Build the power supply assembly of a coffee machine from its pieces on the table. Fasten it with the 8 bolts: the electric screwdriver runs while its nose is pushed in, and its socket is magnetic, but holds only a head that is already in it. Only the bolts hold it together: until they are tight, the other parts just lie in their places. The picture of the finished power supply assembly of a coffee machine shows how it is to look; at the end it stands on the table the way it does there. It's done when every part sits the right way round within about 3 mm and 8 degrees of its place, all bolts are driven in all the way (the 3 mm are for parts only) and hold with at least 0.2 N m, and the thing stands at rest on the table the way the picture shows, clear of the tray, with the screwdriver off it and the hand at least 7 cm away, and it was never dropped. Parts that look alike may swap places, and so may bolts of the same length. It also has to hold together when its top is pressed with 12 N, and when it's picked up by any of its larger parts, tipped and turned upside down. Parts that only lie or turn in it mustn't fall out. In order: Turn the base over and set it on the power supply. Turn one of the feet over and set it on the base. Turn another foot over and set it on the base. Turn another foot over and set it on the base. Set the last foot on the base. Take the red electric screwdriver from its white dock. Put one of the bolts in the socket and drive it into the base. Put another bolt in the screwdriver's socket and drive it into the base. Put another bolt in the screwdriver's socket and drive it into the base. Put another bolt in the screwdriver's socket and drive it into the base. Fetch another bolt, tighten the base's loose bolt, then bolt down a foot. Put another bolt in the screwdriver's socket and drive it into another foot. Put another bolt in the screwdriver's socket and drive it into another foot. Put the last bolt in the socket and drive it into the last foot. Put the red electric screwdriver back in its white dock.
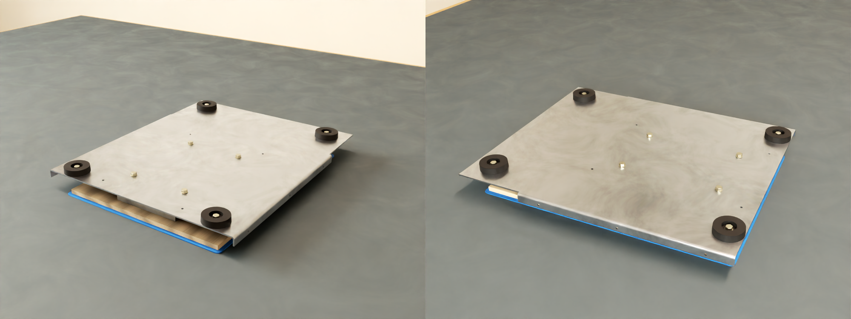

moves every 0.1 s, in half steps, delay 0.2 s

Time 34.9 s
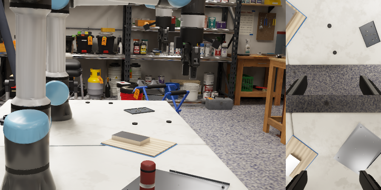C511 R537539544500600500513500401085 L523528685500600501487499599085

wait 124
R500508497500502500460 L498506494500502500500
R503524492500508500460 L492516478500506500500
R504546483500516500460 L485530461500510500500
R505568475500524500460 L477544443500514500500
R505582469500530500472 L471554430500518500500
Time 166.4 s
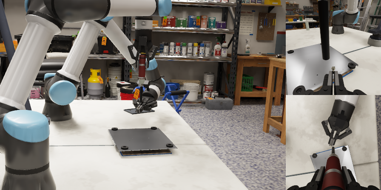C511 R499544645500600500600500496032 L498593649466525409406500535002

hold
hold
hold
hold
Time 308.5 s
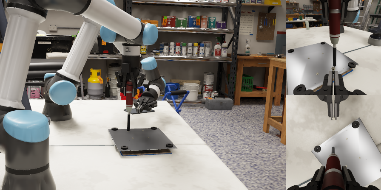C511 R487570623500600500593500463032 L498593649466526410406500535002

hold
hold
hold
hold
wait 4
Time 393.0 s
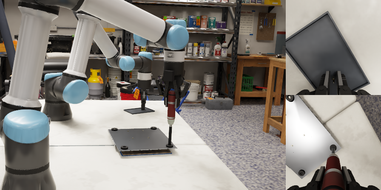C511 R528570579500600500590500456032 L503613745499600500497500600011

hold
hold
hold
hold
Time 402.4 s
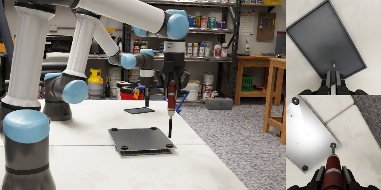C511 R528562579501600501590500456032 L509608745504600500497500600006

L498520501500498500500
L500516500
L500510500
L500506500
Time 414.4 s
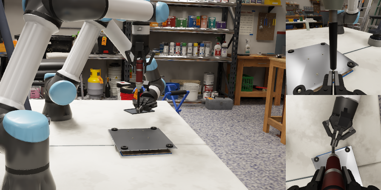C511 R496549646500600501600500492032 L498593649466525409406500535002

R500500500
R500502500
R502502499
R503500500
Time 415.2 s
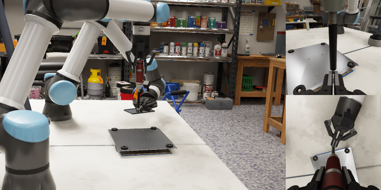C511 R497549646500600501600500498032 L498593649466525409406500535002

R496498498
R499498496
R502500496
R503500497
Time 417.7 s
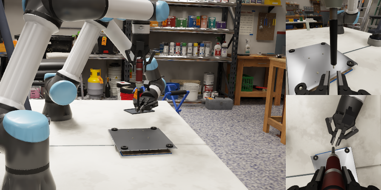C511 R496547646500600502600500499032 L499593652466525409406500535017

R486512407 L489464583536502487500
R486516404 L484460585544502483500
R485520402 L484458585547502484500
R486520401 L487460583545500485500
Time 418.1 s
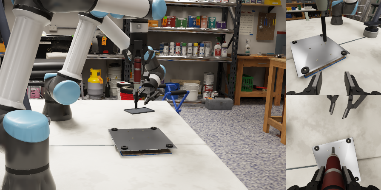C511 R494547629500600502600500499032 L499586668469542415406500535040

R486520404 L487464577541500486500
R484518405497500500500 L487472561533502490500
R486518404 L491480542525502492500
R486516404 L497488524515502495500
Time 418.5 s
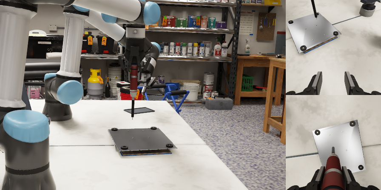C511 R491552608500600502600500499032 L496578686476570433406500534040

R486518401497500500500 L499496511
R486516404 L500500503503500500500
R487516411
R490518427 L499500498
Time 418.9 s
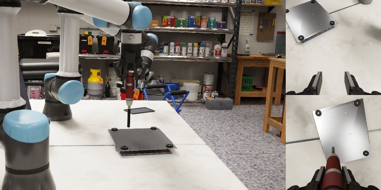C511 R488556587500600502600500499032 L495575692478578442406500535040

R494522447
R496526471
R498528491
R502520499
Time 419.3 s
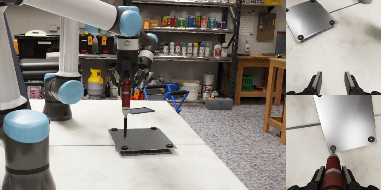C511 R485561571500600501600500499032 L494575692478579442406500535040

R500508500
hold
hold
hold
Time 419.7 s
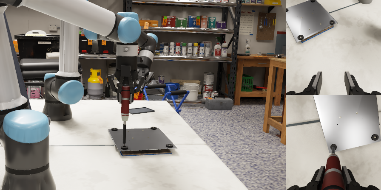C511 R485566569500600501600500499032 L494575692478579442406500535040

hold
hold
hold
hold
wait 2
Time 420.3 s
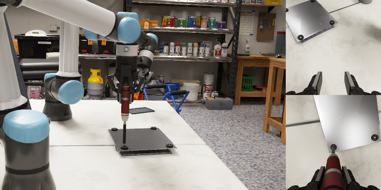C511 R485565570500600501600500499032 L494575692478579442406500535040

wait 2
R502502499
R502506496
R502506496
R500504500
R500504500
R500504500
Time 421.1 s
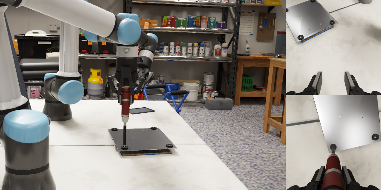C511 R485567569500600501600500499032 L494575692478579442406500535040

hold
R500500500
R500500500
hold
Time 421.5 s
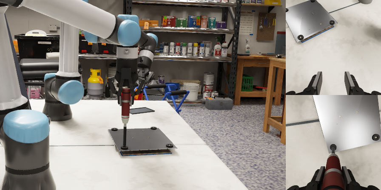C511 R485568569500600501600500499032 L494575692478579442406500535040

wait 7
R500500497
R500504497
R500504500
R500506503
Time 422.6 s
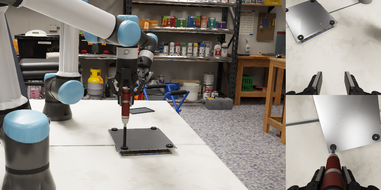C511 R485568569500600501600500499032 L494575692478579442406500535040

R500508500
R500508500
R500510500
R498510501
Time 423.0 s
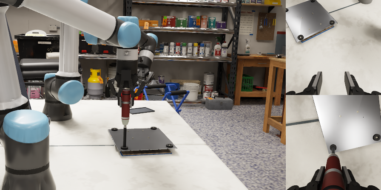C511 R485569569500600501600500499032 L494575692478579442406500535040

hold
hold
hold
R499508498
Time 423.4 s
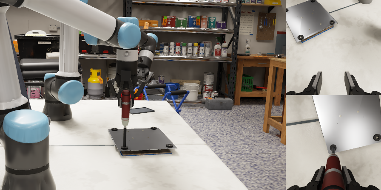C511 R485570569500600500600500499032 L494575692478579442406500535040

hold
hold
hold
hold
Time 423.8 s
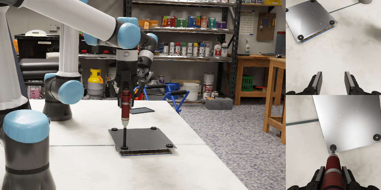C511 R485570569500600501600500499032 L494575692478579442406500535040

hold
R500508500
hold
hold
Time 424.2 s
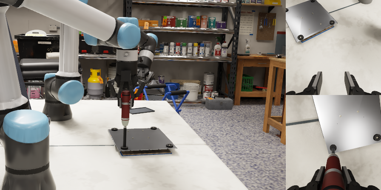C511 R485570569500600501600500499032 L494575692478579442406500535040

hold
hold
R499508498
hold
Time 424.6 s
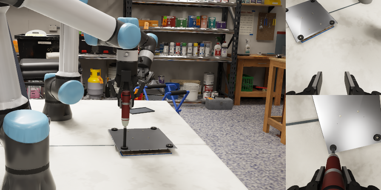C511 R485570569500600500600500499032 L494575692478579442406500535040

hold
hold
R498508501
hold
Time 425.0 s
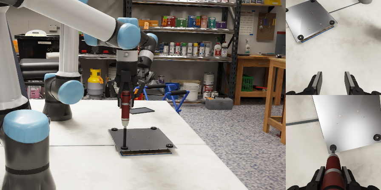C511 R485570569500600501600500499032 L494575692478579442406500535040

hold
hold
hold
R500508500
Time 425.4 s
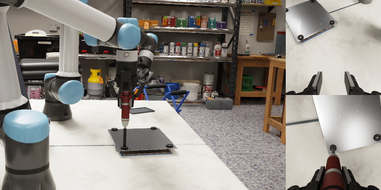C511 R485570569500600500600500499032 L494575692478579442406500535040

hold
hold
hold
hold
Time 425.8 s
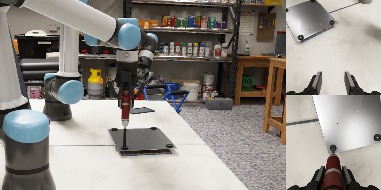C511 R485570569500600500600500499032 L494575692478579442406500535040

hold
hold
hold
R499508498
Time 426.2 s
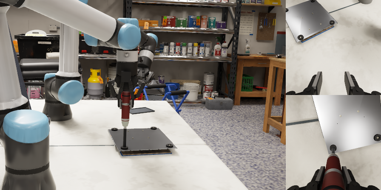C511 R485570569500600500600500499032 L494575692478579442406500535040

hold
hold
hold
hold
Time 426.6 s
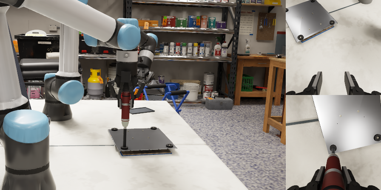C511 R485571569500600500600500499032 L494575692478579442406500535040

hold
R500508500
hold
hold
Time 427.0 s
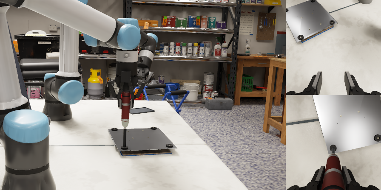C511 R485571569500600500600500499032 L494575692478579442406500535040

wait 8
R500504500
R499494498
R499482498
R499470498
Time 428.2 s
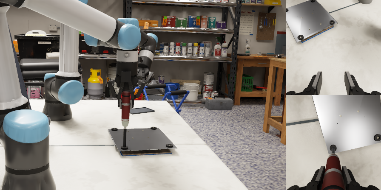C511 R485570569500600500600500499032 L494575692478579442406500535040

R501458489
R506458461
R509464431
R511474409
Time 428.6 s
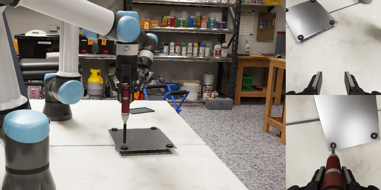C511 R485564567500600501600500499032 L494575692478579442406500535040

R510482399
R512484395
R514484393
R512484392
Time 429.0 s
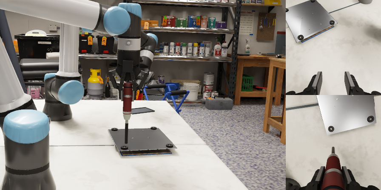C511 R488559547500600502600500499032 L494575692478579442406500535040

R511486393
R514486393
R515484392
R514484396
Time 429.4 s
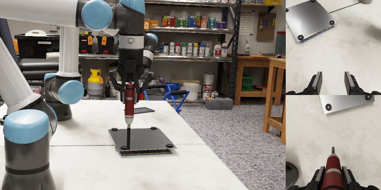C511 R490556524500600502600500499032 L494575692478579442406500535040

R514486393
R514486393
R512486395
R514486393
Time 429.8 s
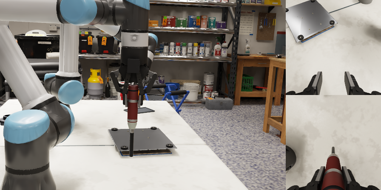C511 R493553501500600502600500499032 L494575692479579442406500535040

R512486392
R514486393
R514486393
R512486392
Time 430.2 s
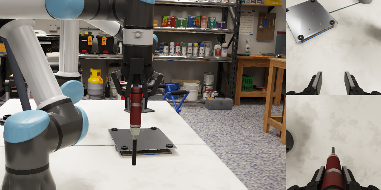C511 R495550478500600501600500499032 L494575692479579442406500535040

R511486390
R512486392
R514488390
R514488393
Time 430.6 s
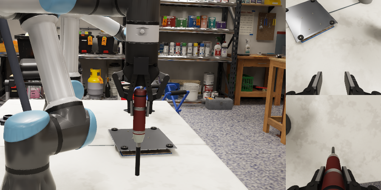C511 R498547455500600501600500499032 L494575692479579442406500535040

R512488395
R512486395
R512490403
R510498420
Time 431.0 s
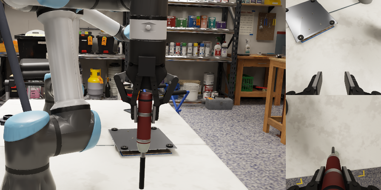C511 R501545431500600501600500499032 L494575692479579442406500535040

R509508440
R506520471
R502526490
R500516500
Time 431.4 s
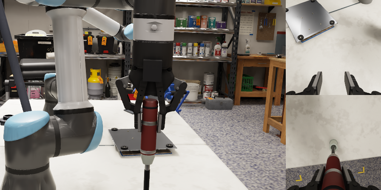C511 R503545416500600501600500499032 L494575692478579442406500535040

hold
R500498503
hold
hold
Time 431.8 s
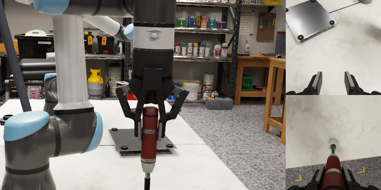C511 R503548415500600501600500499032 L494575692478579442406500535040

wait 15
R500508500
R500524500
R500542500
R500552500
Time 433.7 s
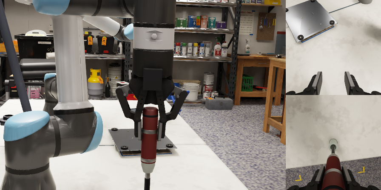C511 R503549416500600501600500499032 L494575692478579442406500535040

R500562500
R500568500
R500560500
R500544500
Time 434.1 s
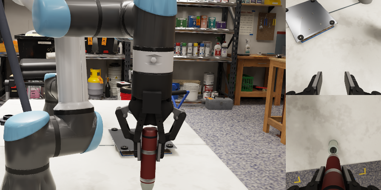C511 R503560416500600501600500499032 L494575692478579442406500535040

R500524500
hold
hold
hold
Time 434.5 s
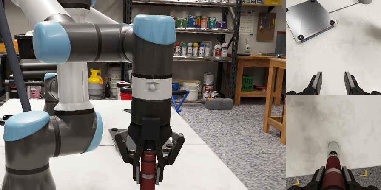C511 R503571415500600501600500499032 L494575692478579442406500535040

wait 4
R500500500
R500506500
R500510500
R500512500
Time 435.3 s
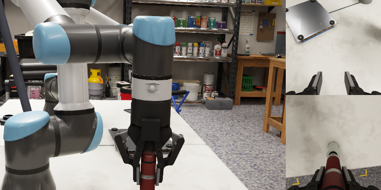C511 R503571415500600501600500499032 L494575692478579442406500535040

R500512500
R498512501
R498512501
hold
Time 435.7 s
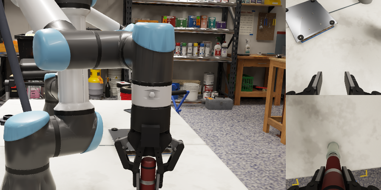C511 R503574416500600501600500499032 L494575692478579442406500535040

hold
hold
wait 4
R500500500501500502525
hold
